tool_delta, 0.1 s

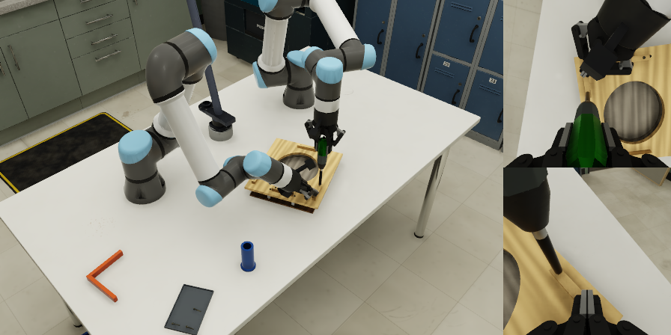R 171 1121 1177, 67 69 26, 36 0 -93, 0. L 204 966 1228, 0 100 -2, -85 1 52, 30. Camera 1202, -2 65 76, 100 3 0

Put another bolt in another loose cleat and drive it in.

R498500502500499500500 L499500504500500500488
